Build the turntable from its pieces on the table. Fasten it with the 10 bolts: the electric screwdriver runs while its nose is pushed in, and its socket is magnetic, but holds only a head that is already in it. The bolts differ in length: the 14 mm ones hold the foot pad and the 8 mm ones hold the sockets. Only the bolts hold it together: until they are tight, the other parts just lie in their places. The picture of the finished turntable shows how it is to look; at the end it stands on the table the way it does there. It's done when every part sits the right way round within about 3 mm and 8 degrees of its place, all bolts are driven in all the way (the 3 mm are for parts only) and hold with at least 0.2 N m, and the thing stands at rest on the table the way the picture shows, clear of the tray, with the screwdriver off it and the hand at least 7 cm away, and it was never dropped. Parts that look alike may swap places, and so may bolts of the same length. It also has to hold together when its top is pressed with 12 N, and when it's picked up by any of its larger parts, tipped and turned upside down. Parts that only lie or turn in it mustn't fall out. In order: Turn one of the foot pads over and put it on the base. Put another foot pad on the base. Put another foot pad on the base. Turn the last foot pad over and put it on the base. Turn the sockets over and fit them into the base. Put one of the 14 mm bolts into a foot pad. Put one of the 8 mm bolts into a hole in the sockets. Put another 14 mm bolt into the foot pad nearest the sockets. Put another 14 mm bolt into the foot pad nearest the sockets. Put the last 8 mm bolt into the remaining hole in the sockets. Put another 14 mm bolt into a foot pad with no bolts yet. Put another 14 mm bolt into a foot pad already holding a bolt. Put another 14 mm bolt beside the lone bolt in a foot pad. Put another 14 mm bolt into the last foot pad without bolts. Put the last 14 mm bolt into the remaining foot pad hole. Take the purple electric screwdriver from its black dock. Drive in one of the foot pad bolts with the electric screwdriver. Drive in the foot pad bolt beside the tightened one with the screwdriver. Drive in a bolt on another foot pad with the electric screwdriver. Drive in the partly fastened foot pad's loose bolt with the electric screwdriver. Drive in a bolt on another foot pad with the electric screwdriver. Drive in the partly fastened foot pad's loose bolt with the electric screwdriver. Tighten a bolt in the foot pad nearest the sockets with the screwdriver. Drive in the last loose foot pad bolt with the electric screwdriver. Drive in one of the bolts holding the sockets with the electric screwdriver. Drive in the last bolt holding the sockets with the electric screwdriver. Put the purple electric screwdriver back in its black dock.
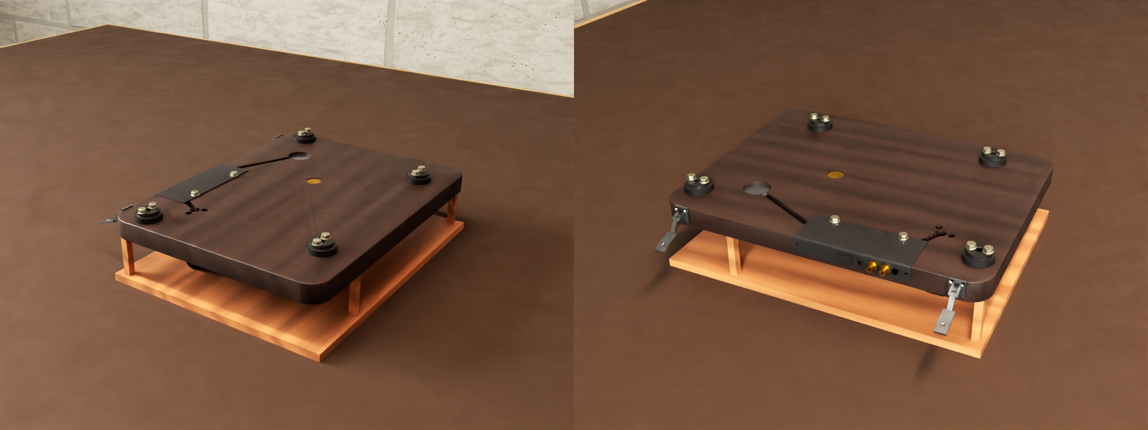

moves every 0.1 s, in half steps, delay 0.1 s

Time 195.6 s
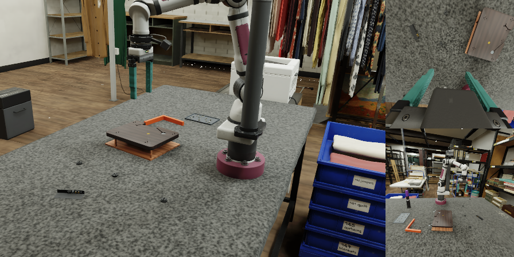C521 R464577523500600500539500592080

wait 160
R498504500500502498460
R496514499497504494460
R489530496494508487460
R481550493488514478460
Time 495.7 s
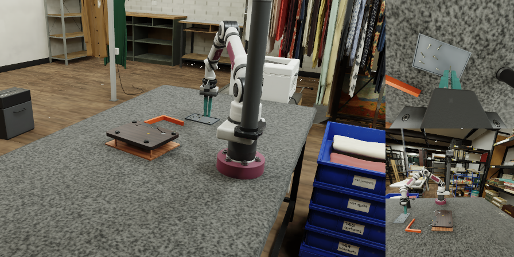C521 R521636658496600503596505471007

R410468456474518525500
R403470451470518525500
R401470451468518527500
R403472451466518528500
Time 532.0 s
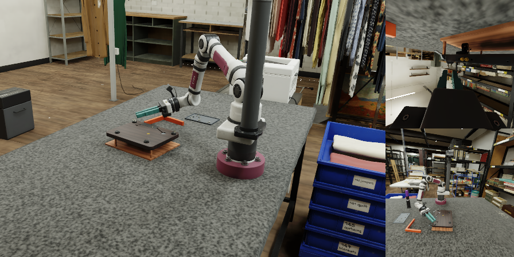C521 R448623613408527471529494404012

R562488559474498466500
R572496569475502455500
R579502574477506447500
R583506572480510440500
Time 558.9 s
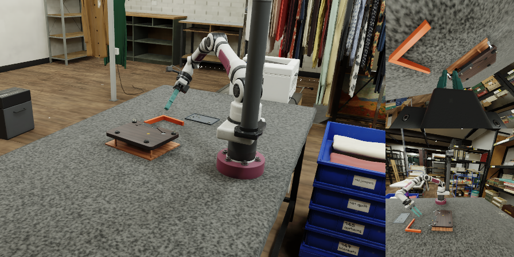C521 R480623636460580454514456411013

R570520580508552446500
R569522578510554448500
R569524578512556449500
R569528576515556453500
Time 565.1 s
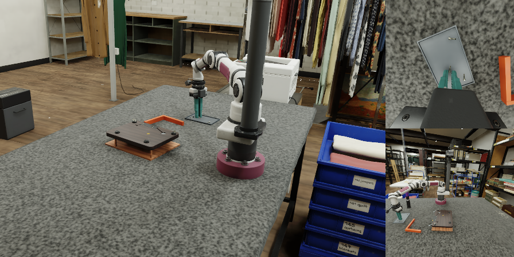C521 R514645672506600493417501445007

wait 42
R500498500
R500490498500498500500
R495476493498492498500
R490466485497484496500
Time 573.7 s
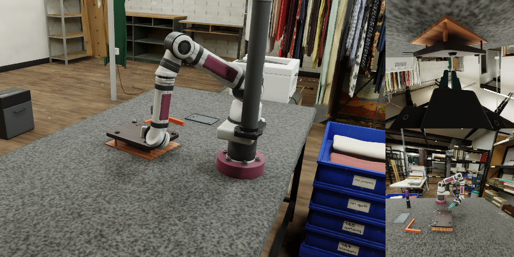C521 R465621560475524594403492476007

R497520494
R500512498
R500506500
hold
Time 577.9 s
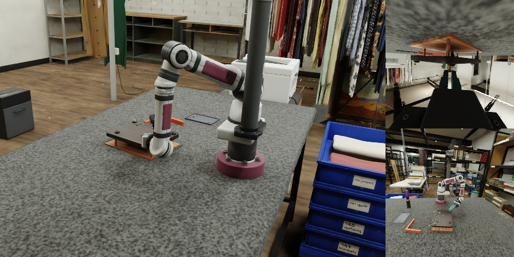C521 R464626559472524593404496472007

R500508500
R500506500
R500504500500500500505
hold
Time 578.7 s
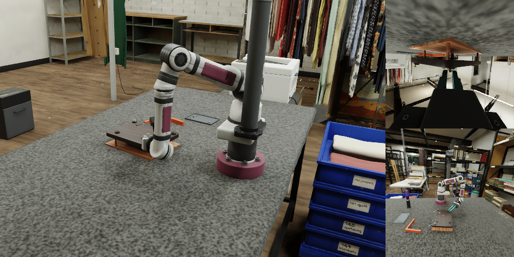C521 R464628559472524593404496472012

hold
hold
hold
hold
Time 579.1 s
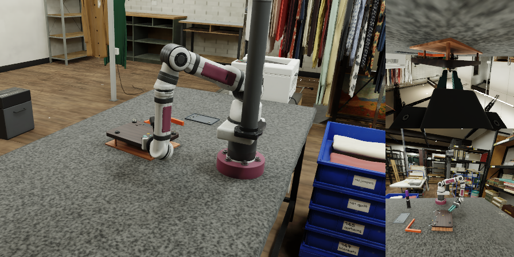C521 R464628559472524593404496472012

hold
hold
hold
hold
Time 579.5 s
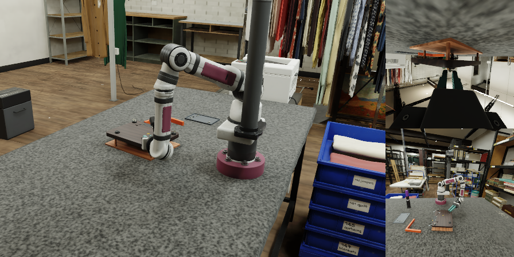C521 R464628559472524593404496472012

hold
hold
hold
hold
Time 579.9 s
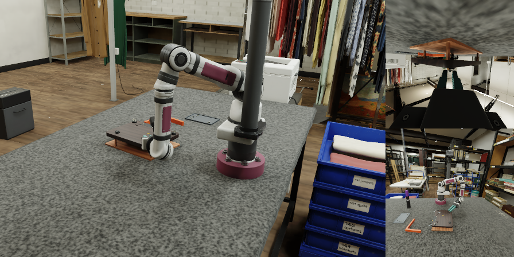C521 R464628559472524593404496472012

hold
hold
hold
hold
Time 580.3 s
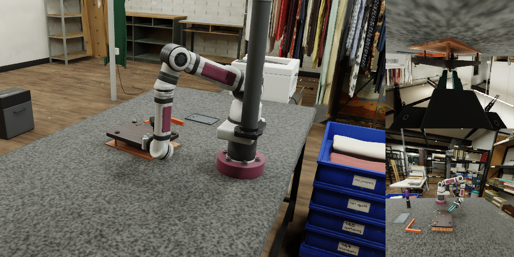C521 R464628559472524593404496472012

hold
hold
hold
hold
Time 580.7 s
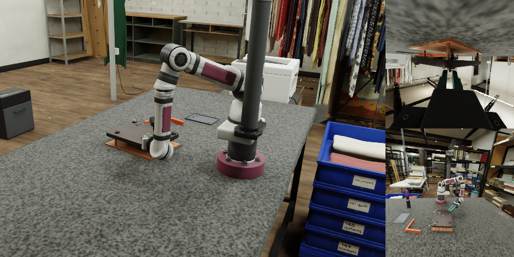C521 R464628559472524593404496472012

hold
hold
hold
hold
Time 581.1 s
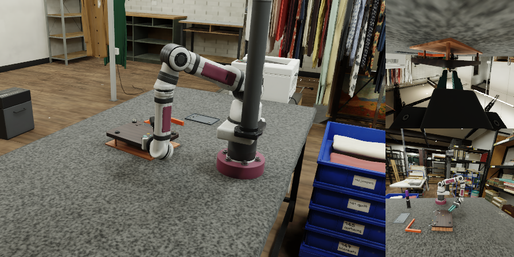C521 R464628559472524593404496472012

hold
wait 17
R500498500
R500492500
R501484504498504502500
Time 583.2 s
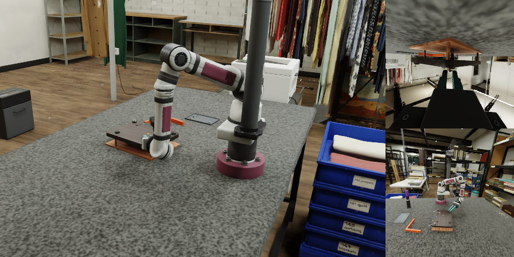C521 R464627559472524593404496472012

R504476510495512507500
R510472523492524515500
R516472538487536522503
R522478549485550531500
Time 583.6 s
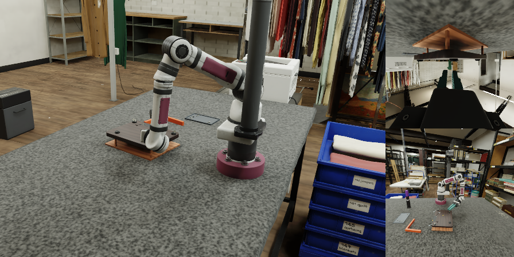C521 R466622562482526595402488484012

R525482557484562537500
R528486560482566539495
R528490558484568539500
R528492558486568539500
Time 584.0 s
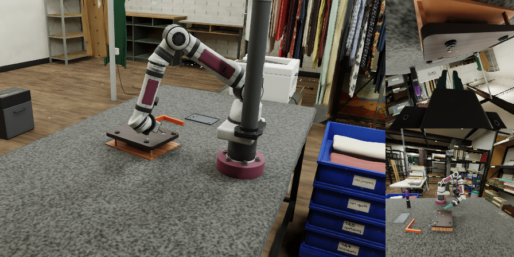C521 R472618576519540589415461536009

R528494558488568538500
R529496556490570538500
R529496556492570538500
R530496558494570535500
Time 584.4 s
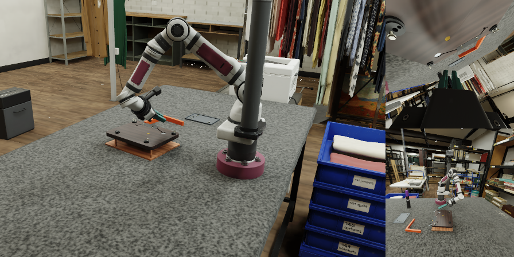C521 R478617588547556568457447573009

R530496558494572535500
R530498560496572535500
R532502562497572533500
R536504561497572531500
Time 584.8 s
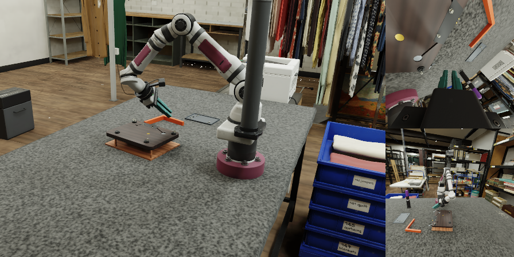C521 R485617601559572536514447584009

R538506559499572531500
R538506559501574530500
R536508559501574528500
R538510559498574527500
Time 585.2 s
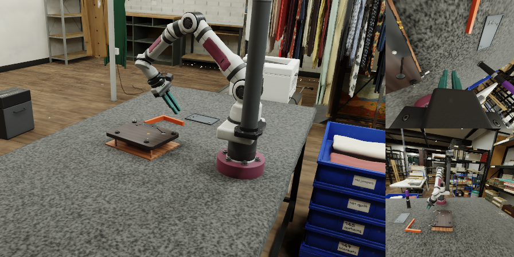C521 R493619613552585504565457562009

R540512560498574527500
R542516562500574524500
R545518564500576524500
R547520563500576524500
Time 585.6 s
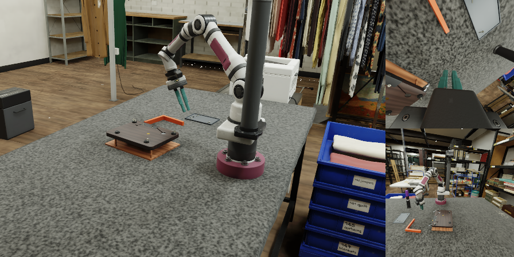C521 R501621625534592482593470523009

R547522565498576523500
R549526567498576523500
R554528568498576523500
R556532568496576523500
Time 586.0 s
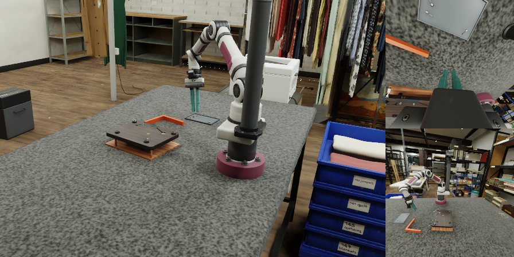C521 R511626638504595469594486469009

R553538566496572523500
R550542561496566523500
R545544552497558519500
R534542535498542512500
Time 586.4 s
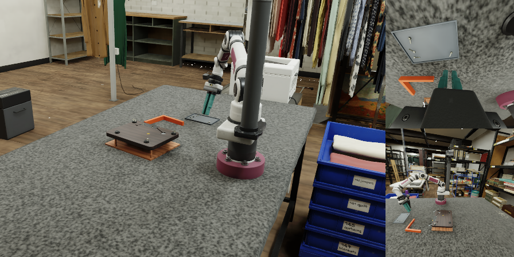C521 R523635652469591471565498424009

R522538523499526508500
R510528511501512504500
R503516504
R498506500
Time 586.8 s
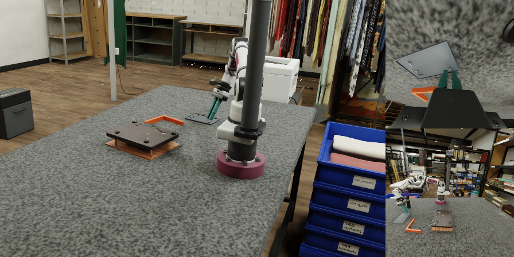C521 R527641655463589475555500417009

hold
hold
hold
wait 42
R500504500
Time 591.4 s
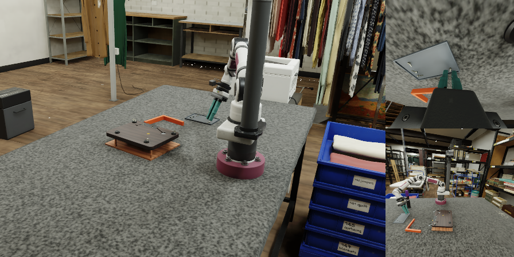C521 R526641655463590475556500417009

R500506500
R500510498500500502500
R502512498
R502512500
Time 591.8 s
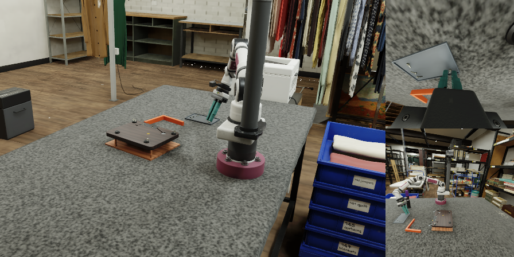C521 R526643655462589475556501417009

R500508500
R500504500
R500502500500500500497
hold
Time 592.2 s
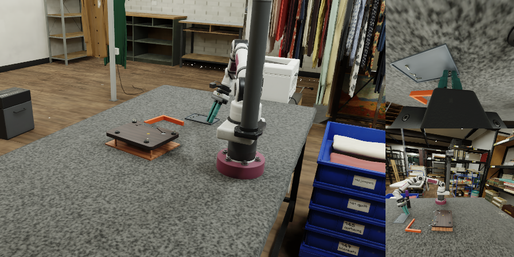C521 R526644655462589475556501417010

hold
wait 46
R500498500
R498490498498500498500
R495476493495502497500
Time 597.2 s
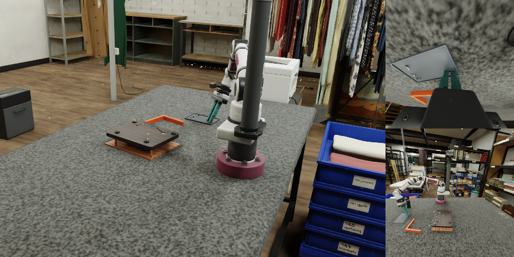C521 R527644655462589475556501417007

R487466482491504493500
R476460465482510487500
R465460447472516478500
R452462429466520467500
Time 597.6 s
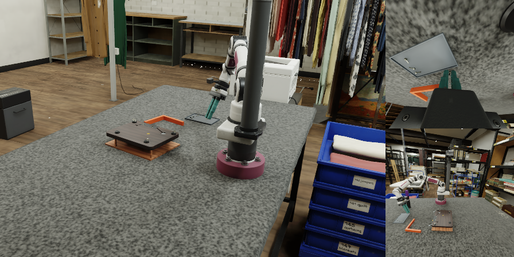C521 R524638651466589471552492415007

R446468418463522459500
R443472410464524451500
R443474408467524445500
R443476408474522439500
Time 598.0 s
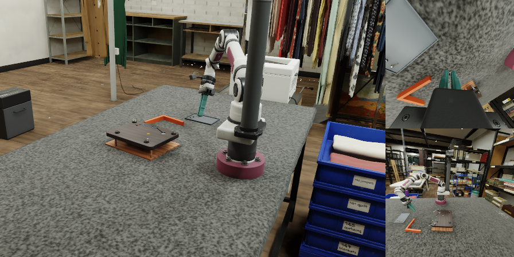C521 R512630633488587451527456415007

R445478410482520436500
R449480407489518431500
R452482404497516430500
R455484400506516426500
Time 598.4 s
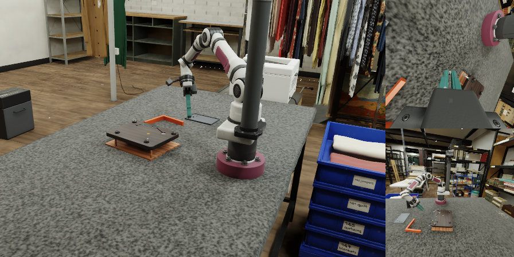C521 R502626617516580443495443418007

R457484400515514427500
R458486401525510427500
R459490409532508434500
R467502422533506444500
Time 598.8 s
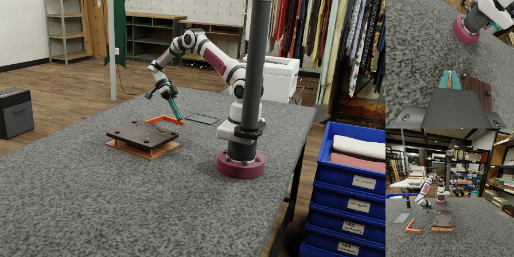C521 R492622596550569448462464415007

R476512439530504459500
R484520462520502474500
R491522479510500486500
R496518490503500495500
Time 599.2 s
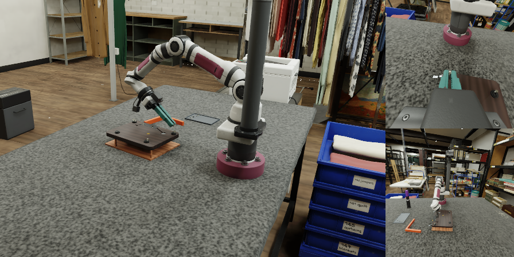C521 R486625583570559461453497412007

R500512498
hold
hold
hold
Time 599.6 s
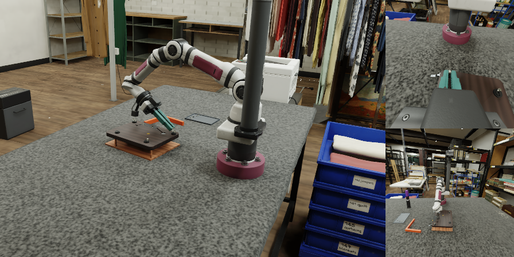C521 R486627583571559461453499412007

hold
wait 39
R498500500502500498500
R498502502
hold
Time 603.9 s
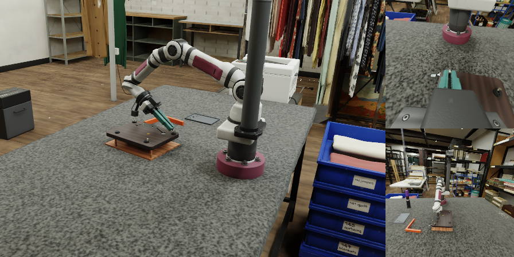C521 R486627583571559462453499412007

R500504500
R500504500
R500506500
R500508500
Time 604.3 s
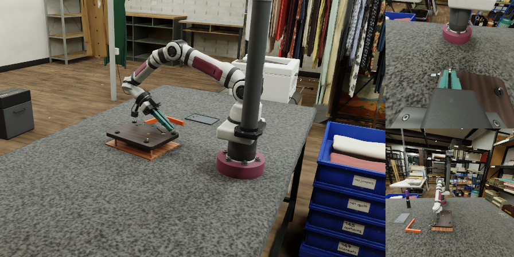C521 R486628583571559461453499412007

R500508500
R500506500
R500506500500500500506
hold
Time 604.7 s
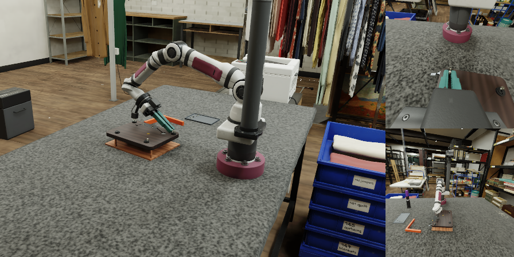C521 R486630583571558461453499412007

hold
hold
hold
hold
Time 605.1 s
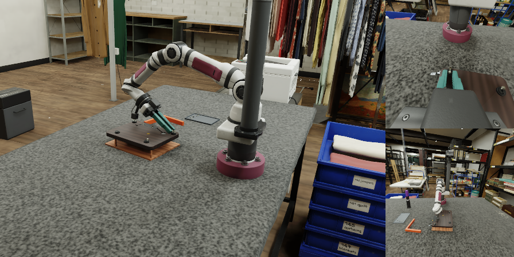C521 R486630583571558461453499412013

hold
hold
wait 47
R500498500
R500494500
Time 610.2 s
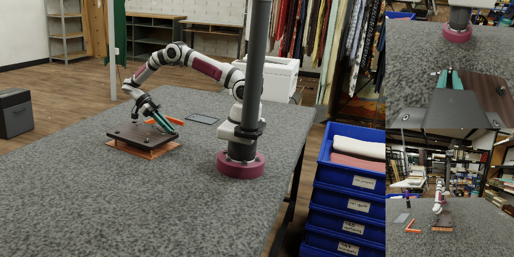C521 R486630583571558461453499412013

R501486504
R501478508498500502500
R504474522494498511500
R507476541489498520503
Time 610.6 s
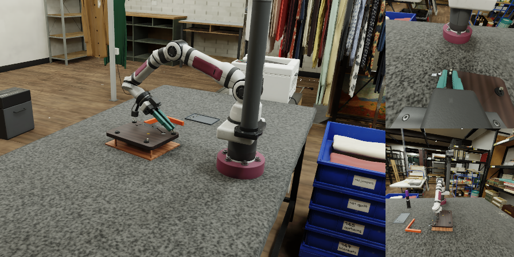C521 R486626584570559461453498412013

R511484567485494531500
R515494591482490539500
R519502602485486545495
R519508606490482548500
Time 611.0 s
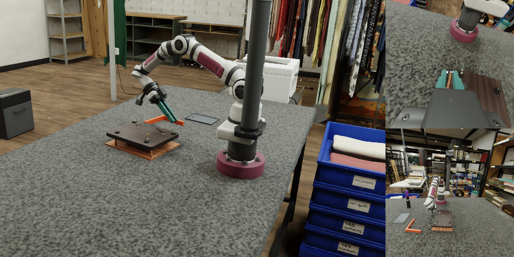C521 R489624600557570456460477411016

R522512610494478548500
R522512612497476547500
R524514612503474544500
R524514610507472541500
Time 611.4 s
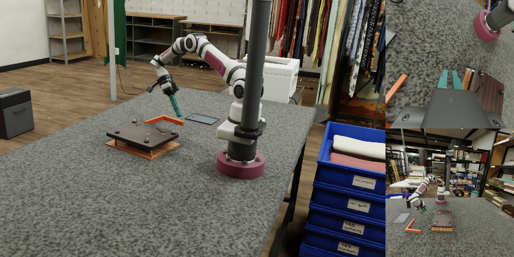C521 R493625619539582459481463409011

R527518607510470539500
R531520606514468536500
R531520606515468532500
R534520608519466529500
